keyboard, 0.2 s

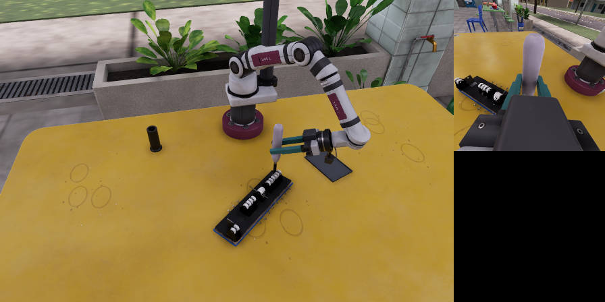R 136 697 769, -91 35 23, 25 1 97, 30. Camera 860, -2 68 73, 100 2 0

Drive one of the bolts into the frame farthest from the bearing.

> d1 w2 x30
